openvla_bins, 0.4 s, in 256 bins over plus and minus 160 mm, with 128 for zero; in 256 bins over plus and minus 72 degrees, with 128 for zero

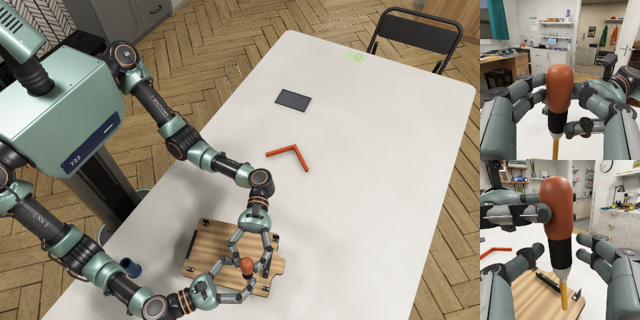R 15 293 826, 91 -37 20, 42 74 -53, 40, tips 0 -29 144, 12 28 146, -12 29 146. L 17 259 792, -20 81 -56, -98 -14 15, 28, tips 0 22 144, 12 -23 146, -12 -23 146. Base. Camera 1088, -5 -56 -83

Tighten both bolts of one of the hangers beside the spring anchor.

159 104 142 129 124 123 104 128 128 128 128 129 128 128 129 128 158 103 141 129 128 128 26 128 128 128 128 128 128 128 128 128 128 128 128
